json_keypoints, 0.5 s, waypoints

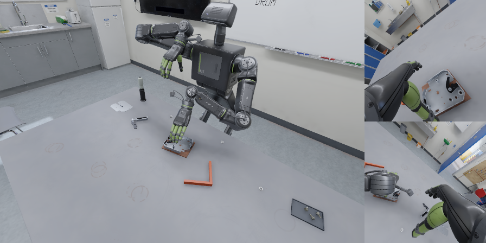R 357 -55 359, -1 0 -100, 100 0 -1, 96, tips 15 -12 123, 21 106 124, 4 106 125, -13 107 122, -28 104 102. L 483 98 107, 0 1 -100, -97 -25 0, 96, tips 14 28 114, 21 -122 113, 4 -122 115, -13 -123 112, -29 -119 91. Base. Camera 978 539 714, -59 -50 -63, -66 75 2
{"right": {"points": [357.7, -54.6, 478.7, 299.0, -54.8, 359.0, 415.0, -55.1, 358.3], "thumb": [14.9, -11.9, 123.1], "index": [21.1, 105.6, 124.2], "middle": [3.9, 106.2, 125.3], "ring": [-12.6, 106.7, 121.6], "little": [-28.2, 104.4, 102.2]}, "left": {"points": [483.5, 97.5, 226.6, 427.0, 83.9, 106.7, 539.3, 112.7, 106.5], "thumb": [13.8, 28.0, 113.5], "index": [21.1, -122.1, 113.5], "middle": [4.0, -122.4, 114.6], "ring": [-12.6, -122.9, 111.7], "little": [-29.0, -118.6, 90.7]}, "base": [0.0, 0.0, 0.000]}

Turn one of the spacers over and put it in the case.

{"right": {"points": [357.6, -54.3, 478.9, 298.9, -54.5, 359.3, 414.9, -54.7, 358.6]}, "left": {"points": [483.5, 97.5, 226.6, 438.5, 86.7, 106.6, 527.9, 109.8, 106.5], "thumb": [15.9, 12.6, 123.0], "index": [15.0, -105.8, 123.7], "middle": [6.2, -43.8, 76.0], "ring": [-10.3, -39.9, 70.0], "little": [-21.2, -38.8, 64.1]}}
